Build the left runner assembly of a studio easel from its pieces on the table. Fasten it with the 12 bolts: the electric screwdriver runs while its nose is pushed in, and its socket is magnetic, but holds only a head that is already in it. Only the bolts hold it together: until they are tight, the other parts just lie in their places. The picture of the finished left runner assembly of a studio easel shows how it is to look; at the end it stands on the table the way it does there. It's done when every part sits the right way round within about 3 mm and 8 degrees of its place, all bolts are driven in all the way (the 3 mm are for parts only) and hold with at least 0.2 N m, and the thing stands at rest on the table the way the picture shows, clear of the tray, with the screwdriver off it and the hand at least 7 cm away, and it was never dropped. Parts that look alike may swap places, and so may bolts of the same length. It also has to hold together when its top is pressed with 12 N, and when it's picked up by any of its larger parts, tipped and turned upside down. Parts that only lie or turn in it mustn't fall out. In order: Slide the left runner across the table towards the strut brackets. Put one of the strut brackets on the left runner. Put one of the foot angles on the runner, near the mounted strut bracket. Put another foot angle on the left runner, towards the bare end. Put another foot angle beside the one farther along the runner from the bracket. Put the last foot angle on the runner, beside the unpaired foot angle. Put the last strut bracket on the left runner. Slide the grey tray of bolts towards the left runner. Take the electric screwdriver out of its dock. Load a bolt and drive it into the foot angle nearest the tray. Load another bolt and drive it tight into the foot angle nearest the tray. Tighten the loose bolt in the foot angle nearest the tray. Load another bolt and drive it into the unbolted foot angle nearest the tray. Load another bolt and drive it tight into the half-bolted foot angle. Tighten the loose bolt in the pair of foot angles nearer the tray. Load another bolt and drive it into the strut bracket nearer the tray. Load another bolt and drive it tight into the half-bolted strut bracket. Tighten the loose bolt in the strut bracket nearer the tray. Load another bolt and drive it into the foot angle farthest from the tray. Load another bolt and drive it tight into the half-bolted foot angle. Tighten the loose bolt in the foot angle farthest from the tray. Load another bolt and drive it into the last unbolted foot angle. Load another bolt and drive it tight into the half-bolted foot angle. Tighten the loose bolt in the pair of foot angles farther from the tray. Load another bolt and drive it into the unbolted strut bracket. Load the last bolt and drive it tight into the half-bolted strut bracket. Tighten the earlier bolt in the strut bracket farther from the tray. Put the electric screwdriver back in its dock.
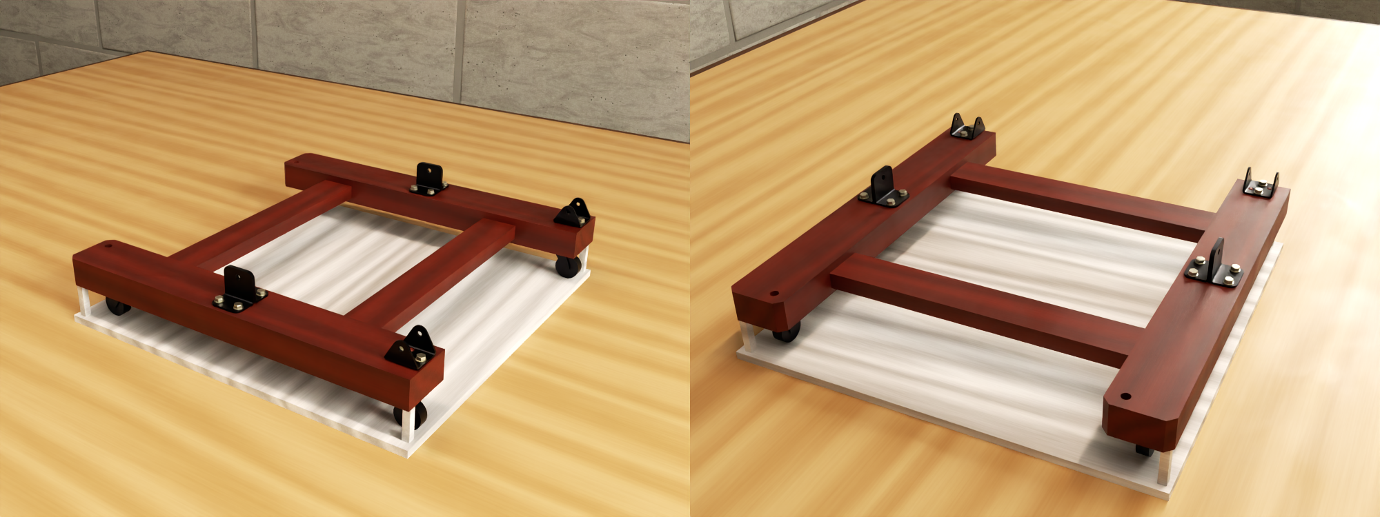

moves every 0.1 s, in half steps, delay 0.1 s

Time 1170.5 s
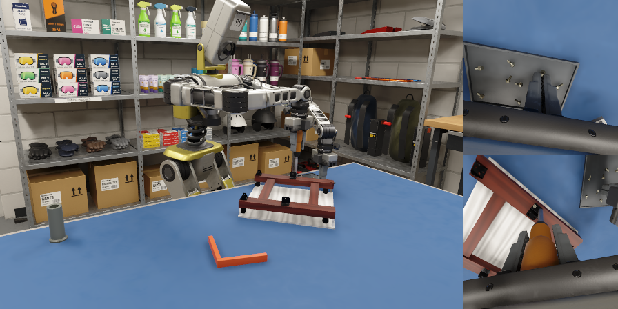C515 R561586578501600500579499561035e499535540 L595628605500600500543500410001e583552673

hold
hold
hold
hold
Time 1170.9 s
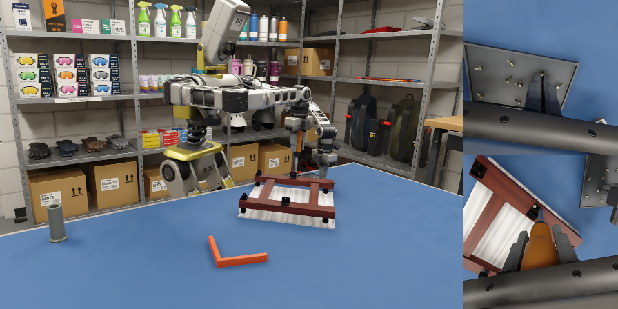C515 R561587578501600500579499561035e499535540 L595628605500600500543500410001e583552673

hold
hold
hold
R500510497
